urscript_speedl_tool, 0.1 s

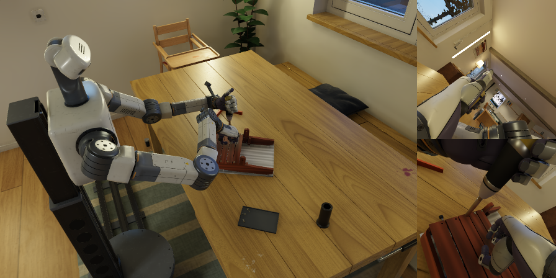R 31 969 1145, 0 100 1, 94 0 35, 7, tips 18 31 107, 18 62 108, 7 44 74, -10 40 66, -22 40 59. L 22 775 1177, -16 -22 -96, -94 33 7, 0, tips 69 -93 80, 22 -49 86, 5 -43 81, -11 -41 78, -29 -44 74. Base. Camera 1037, -4 63 78, 100 7 0

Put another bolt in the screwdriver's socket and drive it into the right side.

speedl(in_tool([0.000, 0.000, 0.000, 0.00, 0.00, 0.00]), a=5) # right
rq_move(237) # right
set_thumb([0.000, 0.000, 0.000]) # right
set_index([0.000, 0.000, 0.000]) # right
set_middle([0.000, 0.000, 0.000]) # right
set_ring([0.000, 0.000, 0.000]) # right
set_little([0.000, 0.000, 0.000]) # right
speedl(in_tool([0.000, 0.000, 0.000, 0.00, 0.00, 0.00]), a=5) # left
rq_move(255) # left
set_thumb([0.000, 0.000, 0.000]) # left
set_index([0.000, 0.000, 0.000]) # left
set_middle([0.000, 0.000, 0.000]) # left
set_ring([0.000, 0.000, 0.000]) # left
set_little([0.000, 0.000, 0.000]) # left
set_base([0.000, 0.000, 0.00])
